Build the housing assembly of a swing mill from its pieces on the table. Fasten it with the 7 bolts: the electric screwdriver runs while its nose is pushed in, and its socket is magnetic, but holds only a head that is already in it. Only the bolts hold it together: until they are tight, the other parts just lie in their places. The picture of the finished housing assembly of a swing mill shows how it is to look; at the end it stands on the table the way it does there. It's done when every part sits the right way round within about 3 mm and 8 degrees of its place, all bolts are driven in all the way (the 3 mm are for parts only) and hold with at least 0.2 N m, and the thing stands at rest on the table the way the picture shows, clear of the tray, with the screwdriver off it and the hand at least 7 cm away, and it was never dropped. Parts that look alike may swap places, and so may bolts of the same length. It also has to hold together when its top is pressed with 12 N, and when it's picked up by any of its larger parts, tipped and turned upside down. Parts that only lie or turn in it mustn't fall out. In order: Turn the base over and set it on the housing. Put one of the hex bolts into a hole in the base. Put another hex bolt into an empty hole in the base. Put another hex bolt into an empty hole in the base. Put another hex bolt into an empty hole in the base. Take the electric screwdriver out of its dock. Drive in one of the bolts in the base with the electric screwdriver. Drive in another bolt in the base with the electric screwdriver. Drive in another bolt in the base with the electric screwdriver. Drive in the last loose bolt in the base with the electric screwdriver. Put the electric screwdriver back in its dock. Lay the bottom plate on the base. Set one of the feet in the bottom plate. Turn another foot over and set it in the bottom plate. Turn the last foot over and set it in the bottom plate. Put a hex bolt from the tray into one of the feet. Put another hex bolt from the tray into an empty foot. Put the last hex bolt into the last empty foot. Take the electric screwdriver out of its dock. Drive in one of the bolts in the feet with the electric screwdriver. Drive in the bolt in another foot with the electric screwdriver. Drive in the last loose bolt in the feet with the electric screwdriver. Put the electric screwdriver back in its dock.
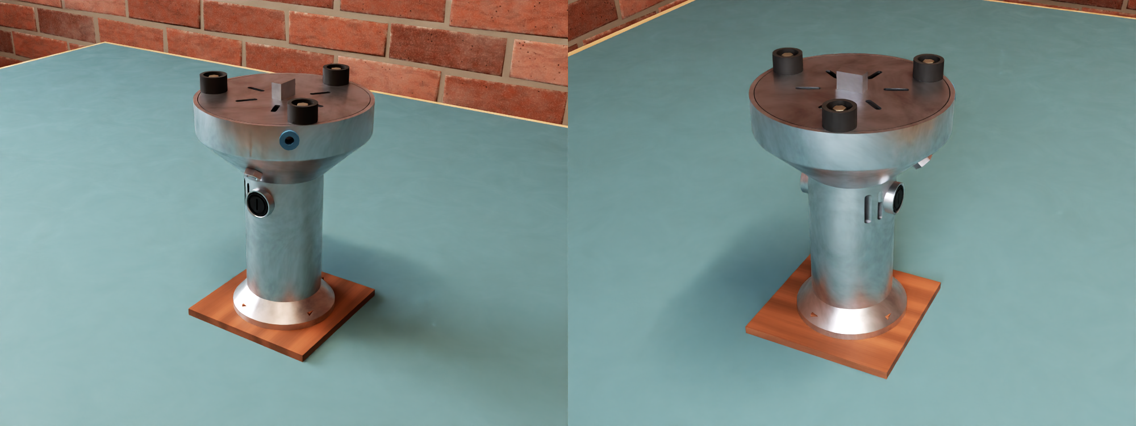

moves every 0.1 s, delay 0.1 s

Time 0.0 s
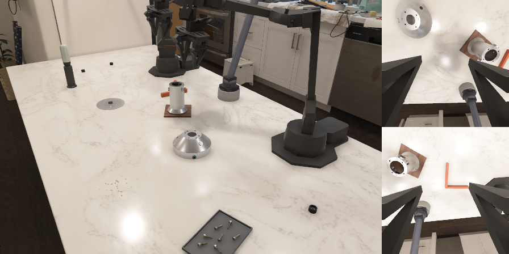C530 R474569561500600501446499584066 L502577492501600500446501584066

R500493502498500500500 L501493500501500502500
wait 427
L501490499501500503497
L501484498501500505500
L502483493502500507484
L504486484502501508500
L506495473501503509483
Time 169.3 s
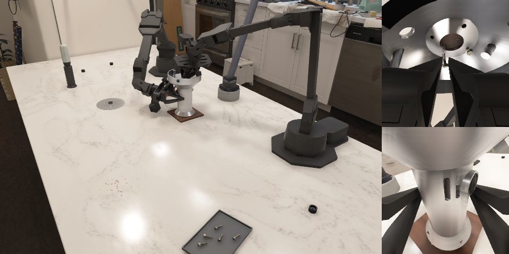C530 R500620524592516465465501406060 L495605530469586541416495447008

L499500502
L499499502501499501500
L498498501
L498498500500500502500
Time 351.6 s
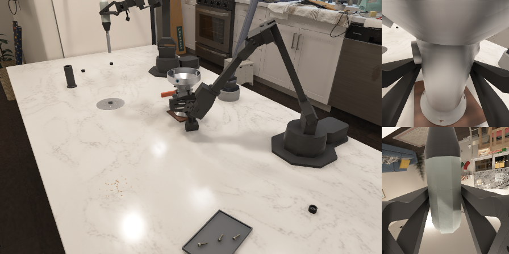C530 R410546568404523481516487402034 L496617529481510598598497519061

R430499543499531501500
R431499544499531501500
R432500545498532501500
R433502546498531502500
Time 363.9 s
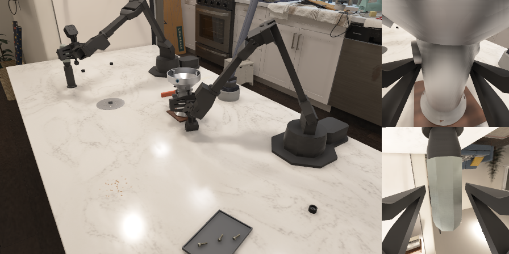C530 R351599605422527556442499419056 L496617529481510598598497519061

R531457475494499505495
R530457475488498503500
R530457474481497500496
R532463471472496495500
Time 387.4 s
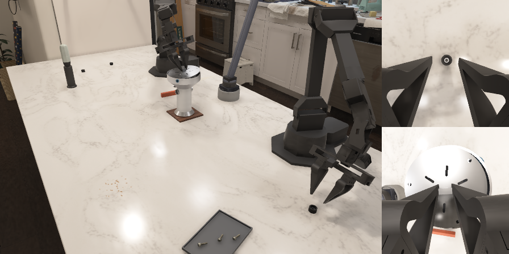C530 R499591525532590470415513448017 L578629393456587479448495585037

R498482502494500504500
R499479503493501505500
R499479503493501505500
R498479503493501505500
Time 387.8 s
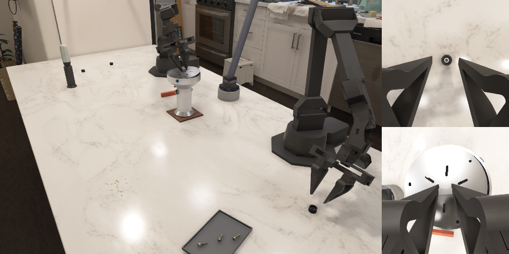C530 R499591525528591469415508448017 L578629393456587479448495585037

R498479502493501505500
R499479502493501505500
R500478501493501504500
R502478501493500503500
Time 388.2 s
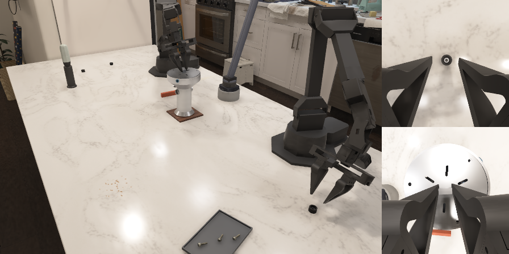C530 R499591524522592467415502448017 L578629393456587479448495585037

R503477501
R503477503494500501500
R503477504
R502477505
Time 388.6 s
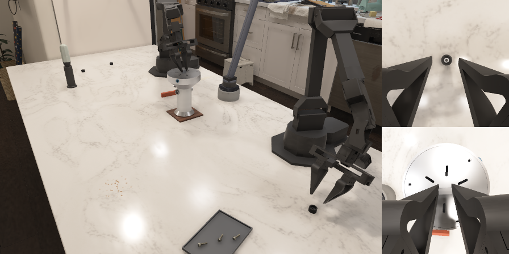C530 R499592524520592466415499448017 L578629393456587479448495585037

R499476504
R498476504
R497476503
R497482501496500499500
R497490497498500499500
R497493496
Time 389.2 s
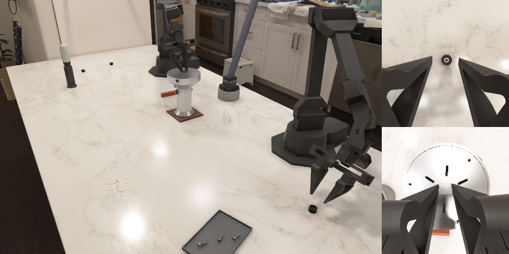C530 R499592525520592466415499448017 L578629393456587479448495585037

hold
hold
R497493496498500500500
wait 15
R498493497
hold
hold
hold
hold
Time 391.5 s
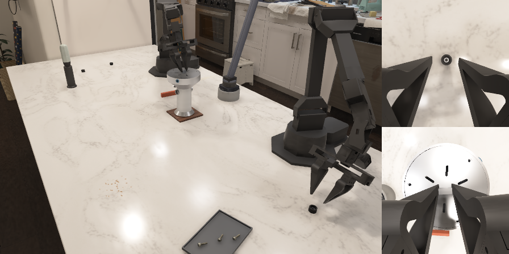C530 R499592524520592466415499448017 L578629393456587479448494585037

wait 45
R498491498 L500500498
R499487500497500499500 L498503498
R500483501496500499514 L496508498
R500482501496500499510 L492514498499500501500
R500481501 L490518498
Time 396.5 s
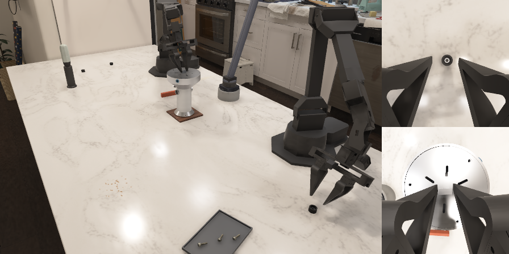C530 R499592524520592466415499448027 L577631392456587478448495585037

R501477501 L492518499
R500470501495500499500 L495516500500500501500
R498456503494501499500 L497512501
R494448507493502499500 L498508501
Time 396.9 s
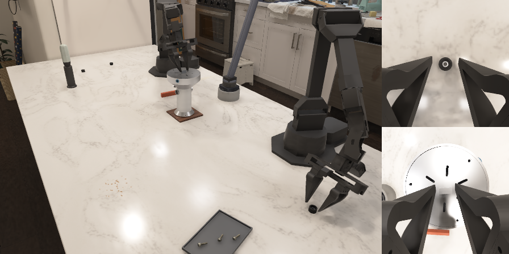C530 R499591524520592466415499448027 L575636392455587478449495586037

R484450517494503499504 L498505500
R471456528496506499500 L498502500500500500463
R457466539498509500500
R448478547501512500500 L499498499499500500500
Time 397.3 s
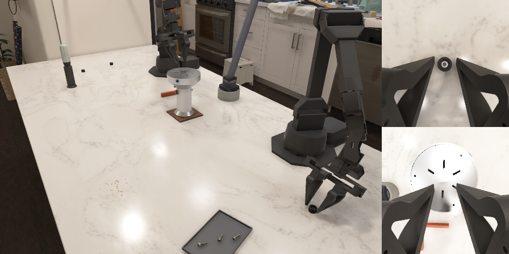C530 R494583529519592465413499451031 L575637392455587478448495586026

R443486550501514501500 L500490495498500500500
R441490551501515501500 L501483493496500500500
R441493551501516501500 L501479492
R441496551502517501500 L501477491
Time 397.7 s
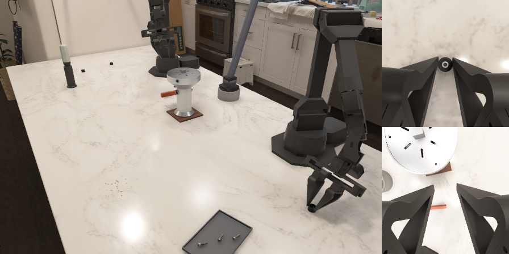C530 R476584545513594469406501465031 L575636392455587479449494586019

R440498551502518501500
R440500550501519501504
R440502550501520501500
R441504550501521501500
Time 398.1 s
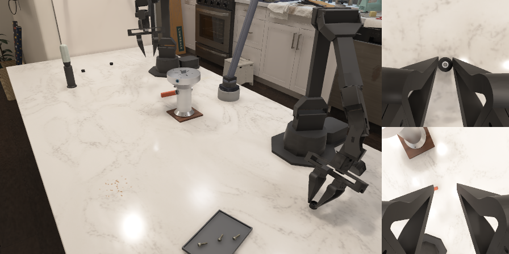C530 R460587558507596472402502481035 L575634392455587478449495586019

R441505551501522501500
R441505551501523501500
R443505552501524502500
R444506551501525502500
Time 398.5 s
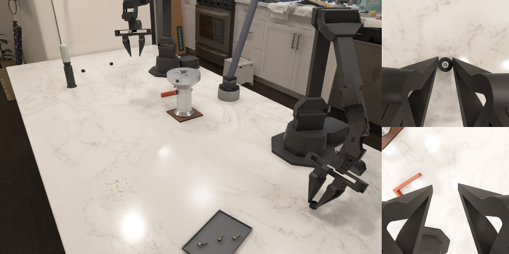C530 R441592573501597476400502504035 L575634392455587478449495586019

R444507552501526501500
R442510552502527500500
R441515553503527499500
R442519553504527499500
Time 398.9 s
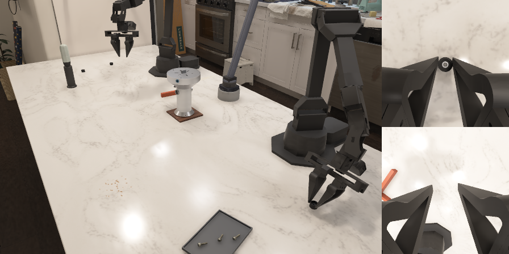C530 R422597591496598482406502534035 L575634392455587478449495586019

R443520553505527498500
R443520552505527498500
R441518551504527498500
R439515550502526499500
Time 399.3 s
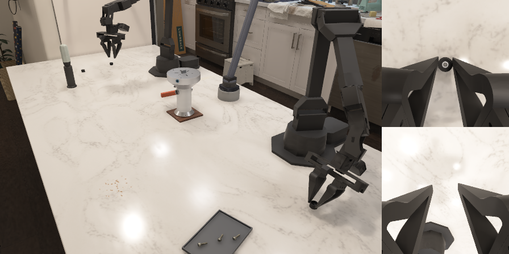C530 R405604607494599489419502559035 L575634392455587478449495586019

R438513550502525500500
R438512550502524501500
R439512551502523501500
R440512551501522501500
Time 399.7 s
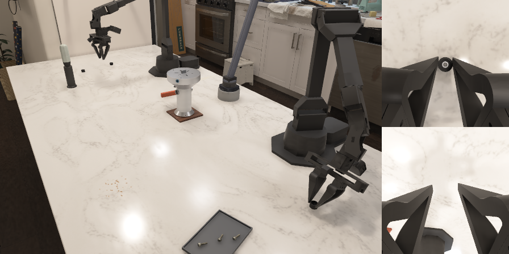C530 R387610623494600494437501578035 L575634392455587478449495586019

R441513551501521501500
R442514551501520501500
R442515551501518502500
R443516551501517503500
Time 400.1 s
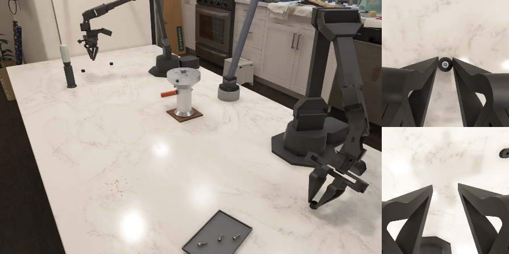C530 R371615638494600497455500589035 L575634392455587478449495586019

R444517551501516503500
R446518549501515503500
R451519545501513503500
R459517537500510503500
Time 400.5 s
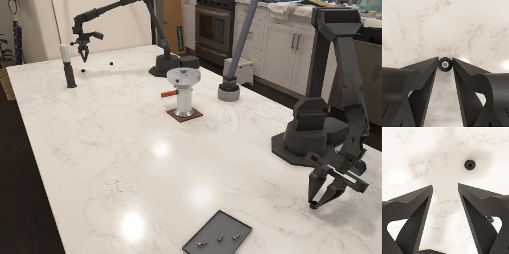C530 R357622651493600499468499595035 L575634392455587478449495586019

R470513526500507502500
R479506516
hold
R491496503
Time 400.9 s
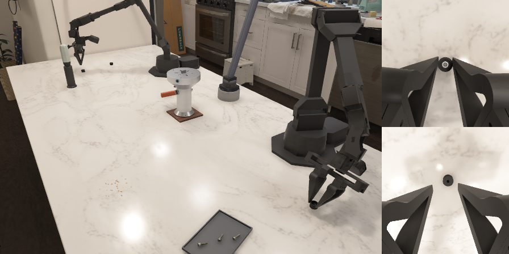C530 R349628659493600500475499597035 L575634392455587478449495586019

hold
hold
hold
R496493501
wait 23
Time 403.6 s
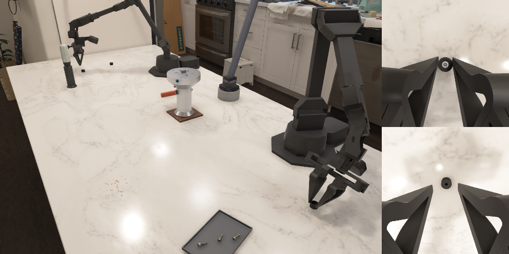C530 R348628659493600500475499597035 L575633391455586478449495586019

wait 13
L500489495
L499485495496500500500
L495476494493502500500
L489466494490504500500
L476457494487509500500
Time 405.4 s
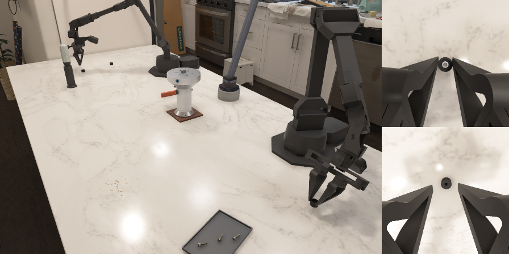C530 R348628660493600500475499597035 L574630392455586476450497586019

L463452495486514501500
L449452498487519502500
L439455503490523503500
L434463508494525503500
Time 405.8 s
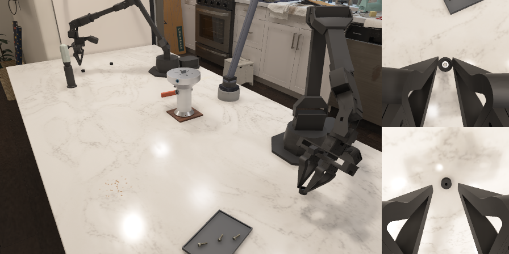C530 R348628660493600500475499597035 L562619391450583476464506593019

L431470514498525502500
L431475520500525502500
L431479525502525501500
L432482530502525500500
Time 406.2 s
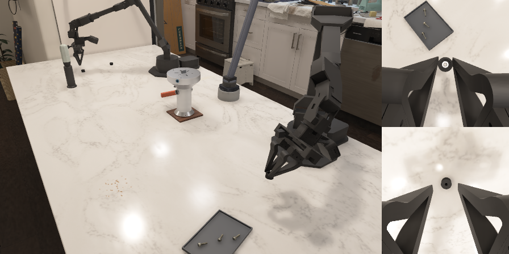C530 R348628660493600500475499597035 L544612396444582487487506599019

L433482533502525500500
L434483538502525500500
L436484542502524500500
L438485546502524499500
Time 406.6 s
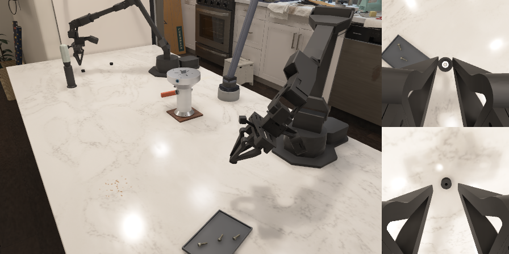C530 R348628660493600500475499597035 L524608406444582505513503599019

L441485549501523499500
L444485553501523499500
L447485557501522499500
L450485561501521498500
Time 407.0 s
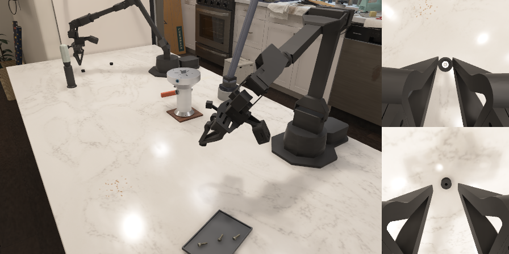C530 R348628660493600500475499597035 L507604421448583520536500593019

L452486563501521498500
L455487565500521498500
L458488566500520499500
L462487567499520499500
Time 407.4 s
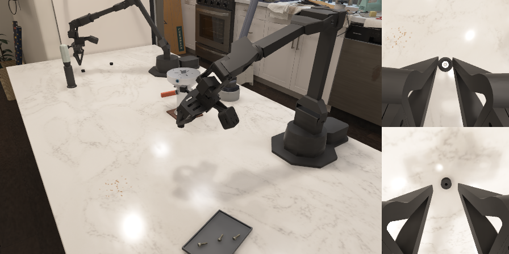C530 R348628660493600500475499597035 L493602440457584532555497583019

L465486568499519499500
L468484570499519499500
L471483571499518499500
L474483572499517500500
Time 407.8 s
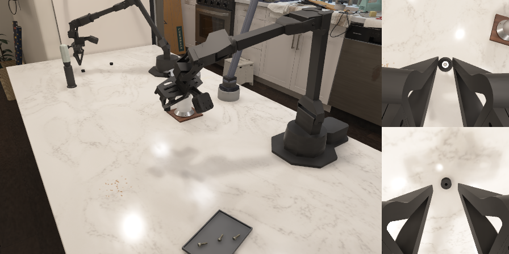C530 R348628660493600500475499597035 L482598463467586540572495569019

L478483572499517500500
L482483573499517501500
L487483574498516501500
L492482575498516501500
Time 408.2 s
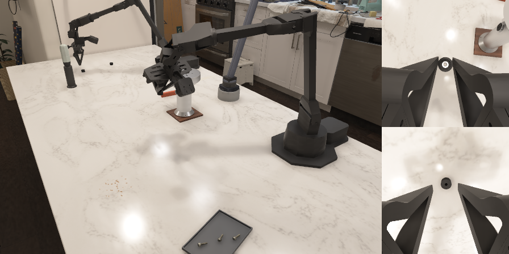C530 R348628660493600500475499597035 L477595482475586543582495557019

L495481576498515501500
L501481576498515501500
L506481575498515502500
L513481574499515502500
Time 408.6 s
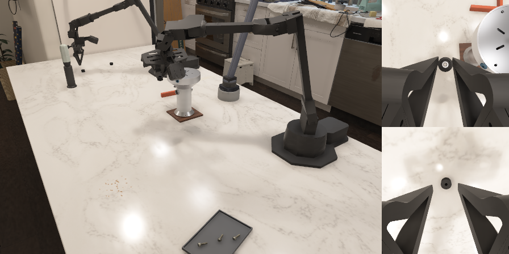C530 R348628660493600500475499597035 L476591507483588545591496542019

L518482571500515503500
L521486564500514503500
L521491555500513502500
L517495540500509501500
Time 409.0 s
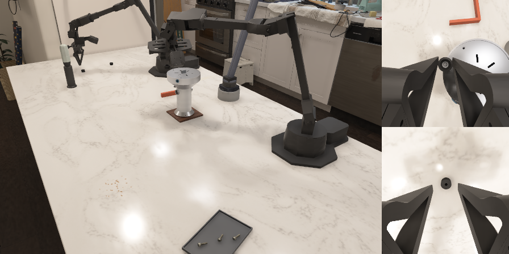C530 R348628660493600500475499597035 L482589527489588546596497528019

L512497526500506500500
hold
hold
hold
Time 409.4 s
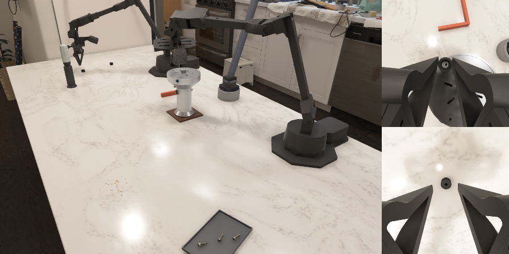C530 R348628660493600500475499597035 L485590533493588546597496523019

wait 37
L500495502
L500498501501500501500
L500501501501499500500
L500503501
L500503501501499499500
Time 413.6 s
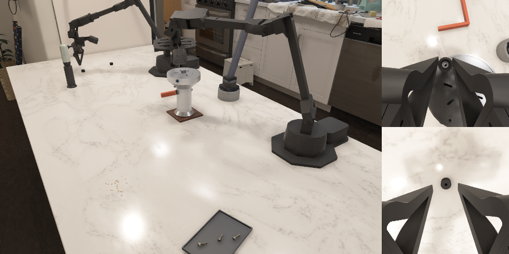C530 R348628660493600500475499597035 L485590533493589546597496523019

L500503501
L500502501
L500502501
L500501501501499500500
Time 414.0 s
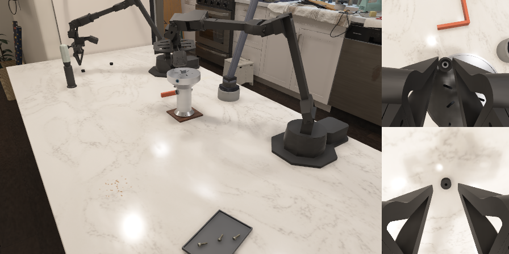C530 R348628660493600500475499597035 L485592533494589546597495524019

hold
L500499501501500500500
L501498501
L501499501
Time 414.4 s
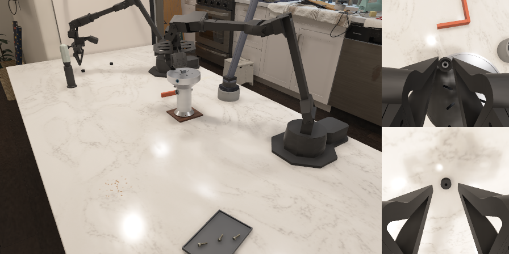C530 R348628660493600500475499597035 L485593533494589546597494524019

L500498501
hold
hold
hold
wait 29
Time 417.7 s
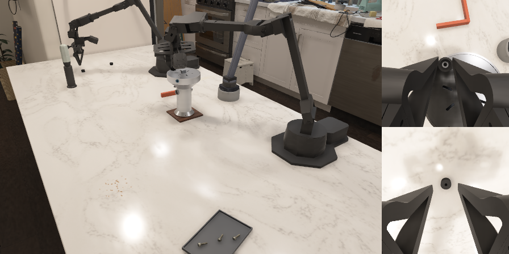C530 R348628660493600500475499597035 L485594534495589546597493524019

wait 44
R498495501 L500494501
R499500501500500501500 L500488500501500503500
R501507502 L500485500502500503514
R503517502500500500500 L500485500502500504508
R504522502 L500483500
R502521502 L500480500
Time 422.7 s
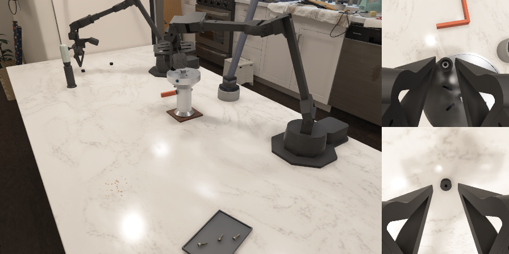C530 R348631660493600500475499597035 L485594534494589546597494524027

R501516502 L500471499502499504500
R500511502 L500457496502499506500
R500506501 L499447489502496507504
L499444477502492508500
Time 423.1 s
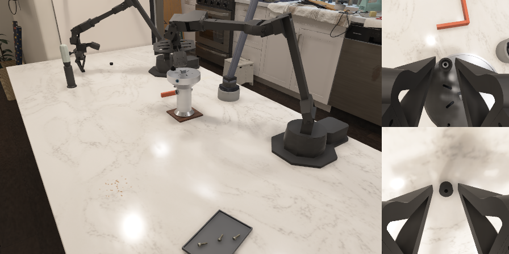C530 R349637660493600500475499597035 L485591533494589546597494525028

R499500501500500501465 L500449461501486506507
L502461445498479501500
R497490501500500502500 L506475433496473497504
R493475501500500505500 L509485426494469494500
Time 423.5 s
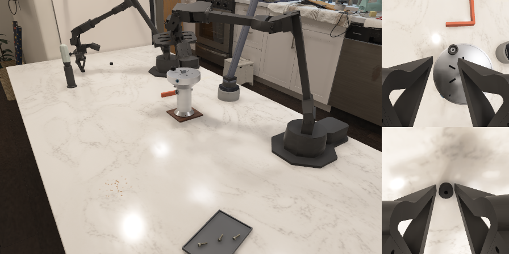C530 R349638660493600500475499597021 L484583522487590543592494539038

R491466501500500506500 L513488425494468493504
R490462501 L517488425494468493500
R490461501 L523489425493468493503
L529490426493467493500
